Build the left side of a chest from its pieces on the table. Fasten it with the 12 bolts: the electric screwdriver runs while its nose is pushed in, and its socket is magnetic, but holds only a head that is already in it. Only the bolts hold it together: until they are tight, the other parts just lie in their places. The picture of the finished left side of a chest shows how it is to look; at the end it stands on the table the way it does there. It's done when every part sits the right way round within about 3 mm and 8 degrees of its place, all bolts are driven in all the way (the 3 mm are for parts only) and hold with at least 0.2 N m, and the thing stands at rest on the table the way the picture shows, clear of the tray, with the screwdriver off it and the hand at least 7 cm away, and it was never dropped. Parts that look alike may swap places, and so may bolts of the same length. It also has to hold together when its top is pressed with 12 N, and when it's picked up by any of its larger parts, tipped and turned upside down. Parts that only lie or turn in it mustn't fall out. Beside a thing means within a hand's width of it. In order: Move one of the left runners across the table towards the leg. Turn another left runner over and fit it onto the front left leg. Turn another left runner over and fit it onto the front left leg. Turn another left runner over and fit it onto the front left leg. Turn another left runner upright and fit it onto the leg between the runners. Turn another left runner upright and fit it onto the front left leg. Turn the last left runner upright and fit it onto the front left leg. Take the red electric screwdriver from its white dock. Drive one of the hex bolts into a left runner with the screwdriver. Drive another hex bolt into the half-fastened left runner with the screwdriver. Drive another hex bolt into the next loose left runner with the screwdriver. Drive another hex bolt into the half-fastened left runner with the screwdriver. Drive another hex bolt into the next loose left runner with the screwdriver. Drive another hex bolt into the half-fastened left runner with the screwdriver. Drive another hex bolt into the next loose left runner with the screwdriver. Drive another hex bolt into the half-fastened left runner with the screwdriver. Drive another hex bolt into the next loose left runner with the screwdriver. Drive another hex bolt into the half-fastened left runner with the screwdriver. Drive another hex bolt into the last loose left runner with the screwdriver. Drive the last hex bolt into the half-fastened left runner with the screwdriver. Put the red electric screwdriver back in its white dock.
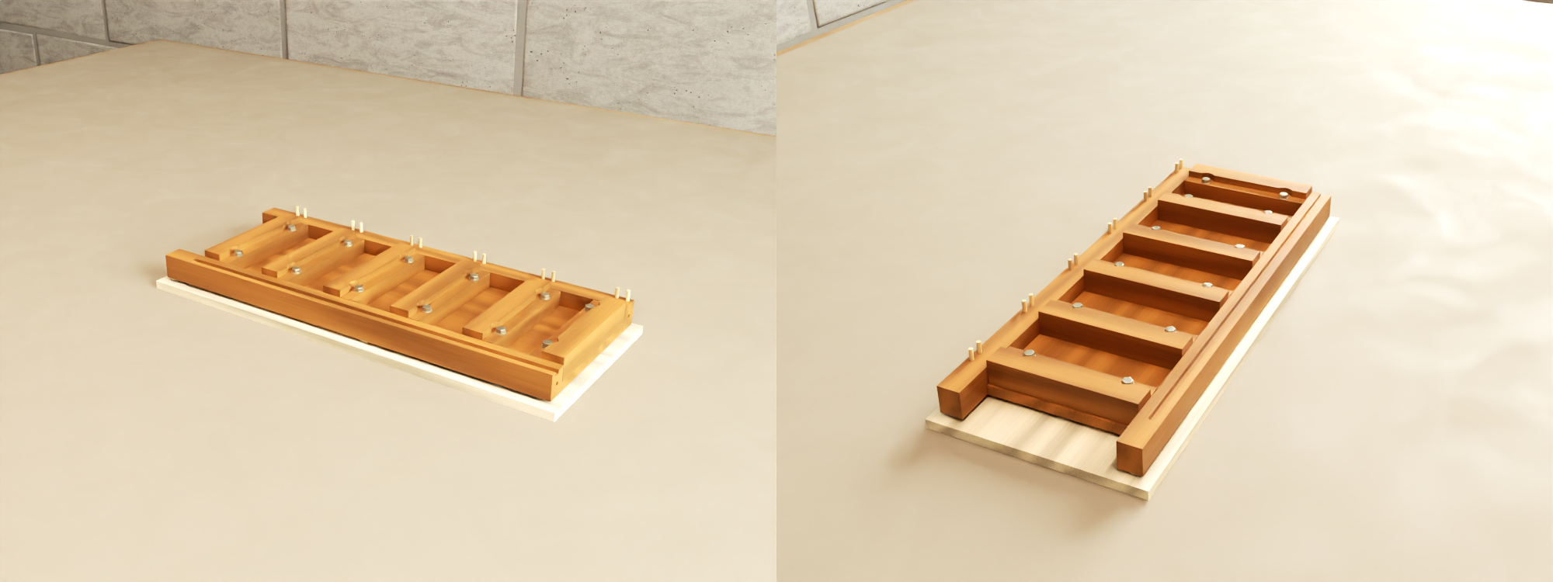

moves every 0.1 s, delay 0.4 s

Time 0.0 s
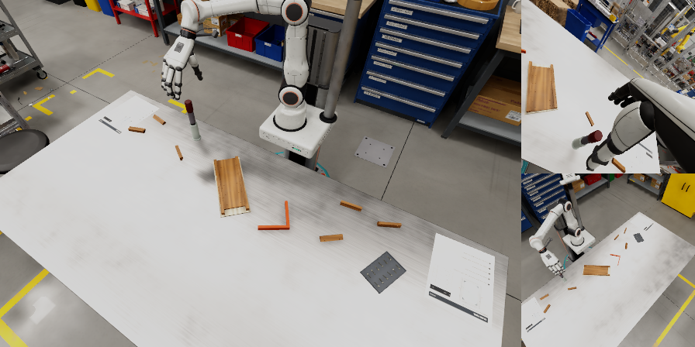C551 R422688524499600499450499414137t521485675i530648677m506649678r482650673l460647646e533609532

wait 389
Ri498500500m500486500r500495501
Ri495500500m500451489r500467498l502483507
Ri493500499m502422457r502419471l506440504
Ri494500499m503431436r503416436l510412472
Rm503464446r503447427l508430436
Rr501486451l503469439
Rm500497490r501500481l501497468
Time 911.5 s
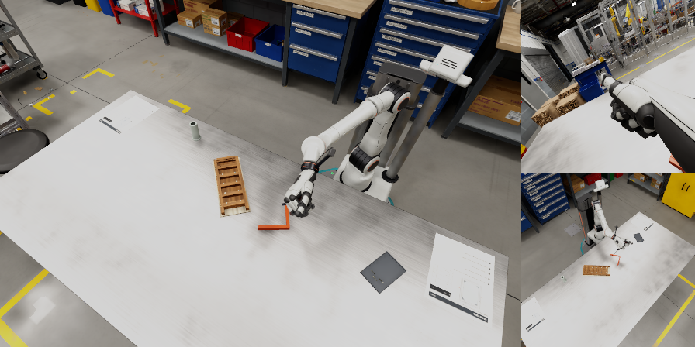C551 R544717374535544417410490457000t591636613i531553586m507551577r483552568l460555587e636682496

R463489533495503498500
R463490533495503498500
R463490534494503498500
R462490534494503498500
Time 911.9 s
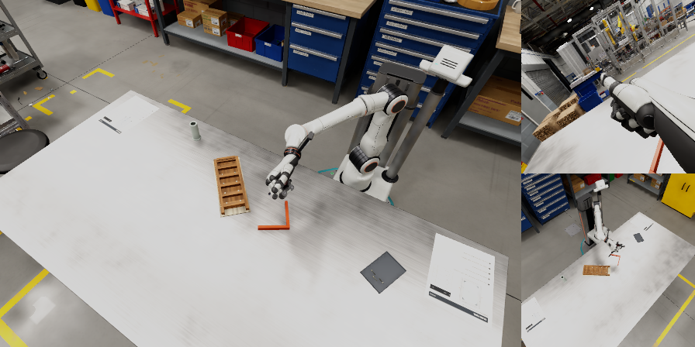C551 R530712387532535412408489462000t591636613i531553586m507551577r483552568l460555587e633681494

R463490533494503498500
R463490532494503498500t496502499
R462491532494503498500
R463491533494503498500t495503499
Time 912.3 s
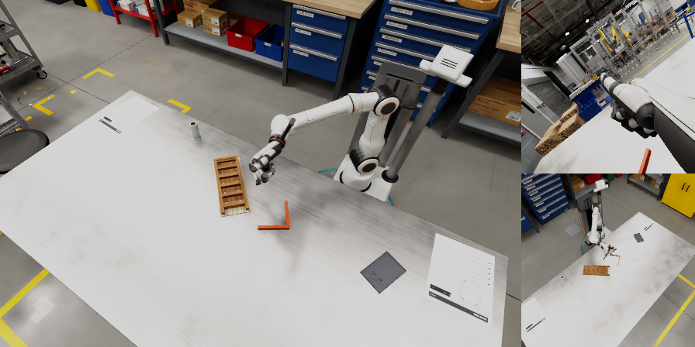C551 R513707402528525408406488468000t591636613i531553586m507551577r483552568l460555587e625682492

R462492534494503498500t494503499
R463492535494503498500t493503499
R464493535494504498500t495502499
R465492535494504498500t500499500
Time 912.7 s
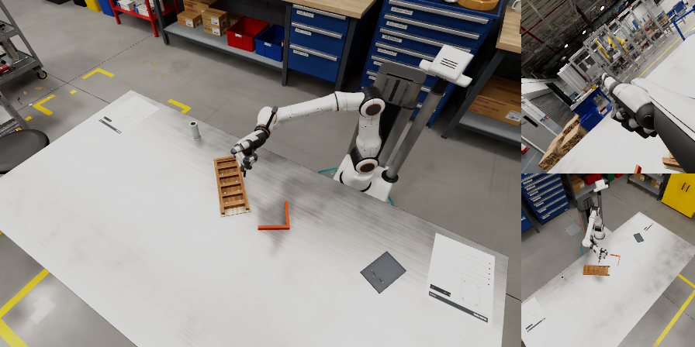C551 R496703417525515404404488473000t588638613i531553586m507551577r483552568l460555587e612683492

R465491535494503498500t506497501
R468492533495503498500t507497501
R474495527496503498500t502500500
R480498521496503499500t495502499
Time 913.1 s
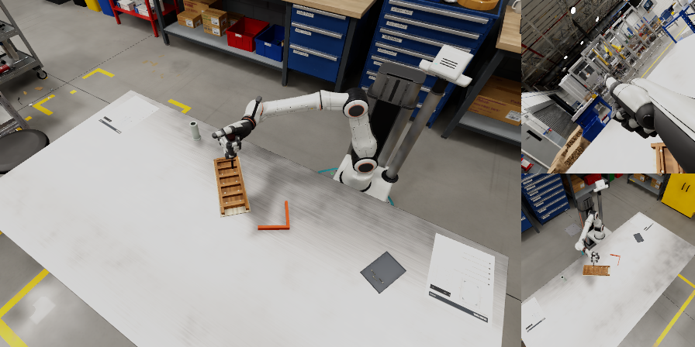C551 R479699433521505402403489478000t581641611i531553586m507551577r483552568l460555587e599687495

R484504518497503499500t493503499
R487509515498503499500t494502499
R493512509t496502499
R498512504499501500500
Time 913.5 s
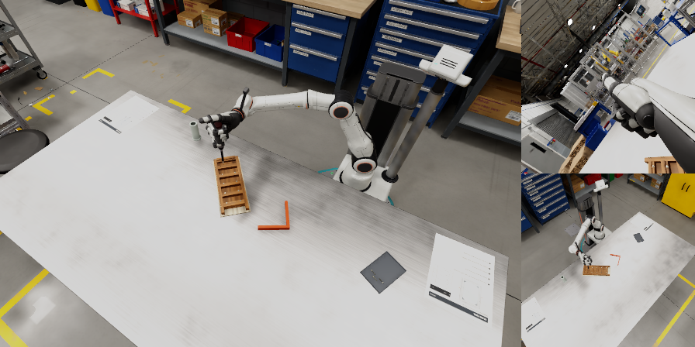C551 R464696447518496402402491483000t586639612i531553586m507551577r483552568l460555587e585694500

R500509501
R500505500t499500500
R501502499
hold
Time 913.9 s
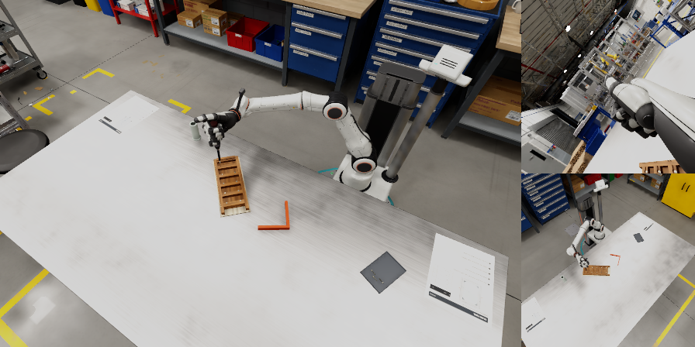C551 R460701452515493401401491485000t580641611i531553586m507551577r483552568l460555587e581697502

hold
hold
hold
hold
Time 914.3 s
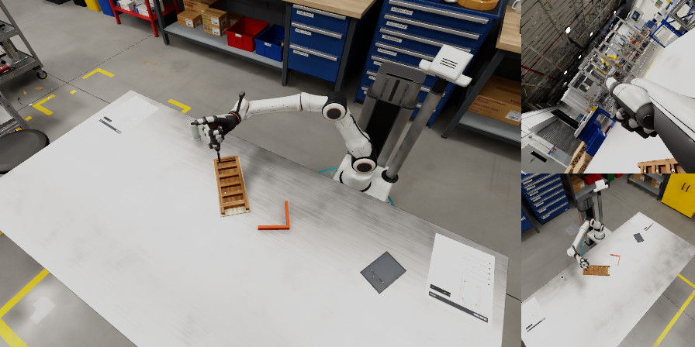C551 R460703452515492401401491486000t579641611i531553586m507551577r483552568l460555587e581697502

hold
hold
hold
hold
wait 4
